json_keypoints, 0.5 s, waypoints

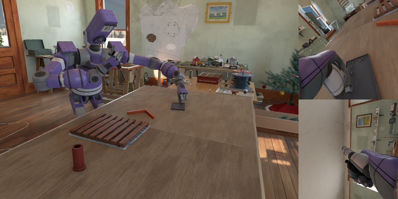R 444 27 1154, -25 71 66, 97 18 19, 0, tips 67 95 79, 21 34 77, 5 30 65, -11 30 63. L 593 434 782, 12 -6 -99, -90 42 -14, 0, tips 17 -40 106, 19 -52 108, 7 -45 63, -10 -43 56. Base. Camera 1610 -568 1237, -78 56 -29, 57 82 2
{"right": {"points": [474.9, -58.5, 1075.5, 434.7, 24.8, 1152.6, 454.1, 28.3, 1156.3], "thumb": [67.0, 94.7, 79.3], "index": [20.9, 34.5, 77.5], "middle": [5.1, 29.7, 65.5], "ring": [-10.9, 29.6, 63.5]}, "left": {"points": [577.9, 441.5, 900.7, 583.5, 438.4, 780.5, 601.5, 430.1, 783.2], "thumb": [16.8, -40.1, 106.2], "index": [19.1, -52.0, 108.4], "middle": [6.5, -44.7, 62.5], "ring": [-10.3, -43.0, 55.5]}, "base": [0.0, 0.0, 0.000]}

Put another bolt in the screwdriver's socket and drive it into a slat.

{"right": {"points": [474.8, -58.4, 1076.3, 434.5, 25.0, 1153.2, 453.8, 28.5, 1156.9], "thumb": [63.7, 96.0, 79.3], "index": [21.1, 34.3, 73.2], "middle": [5.0, 31.8, 62.4], "ring": [-11.0, 31.3, 62.8]}, "left": {"points": [566.2, 408.7, 931.8, 582.5, 416.5, 812.7, 599.5, 406.6, 816.1], "thumb": [19.7, -55.8, 96.1], "index": [22.5, -37.1, 98.1], "middle": [6.5, -44.8, 63.0], "ring": [-10.3, -42.8, 55.6]}, "base": [0.0, -0.1, 0.000]}
